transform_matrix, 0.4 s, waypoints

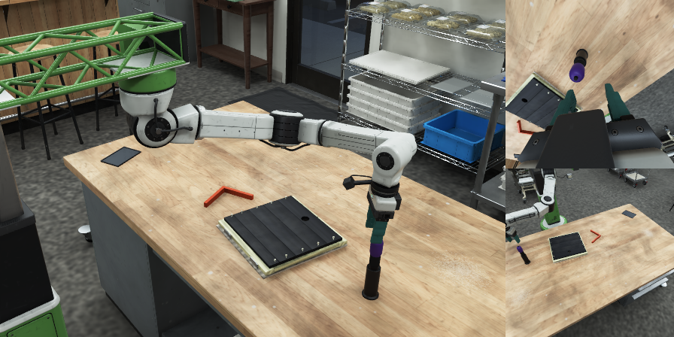R 704 -445 243, -6 6 -100, -63 -78 -1, 56. Base. Camera -260 -1133 1077, 55 68 -49, 77 -63 -1
matrix: 0.778 -0.626 -0.056 0.704 -0.623 -0.779 0.062 -0.445 -0.082 -0.013 -0.997 0.243; gripper: 0.056
base: 0.000 0.000 0.000

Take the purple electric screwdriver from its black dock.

matrix: 0.974 -0.226 -0.027 0.725 -0.225 -0.974 0.013 -0.440 -0.029 -0.007 -1.000 0.243
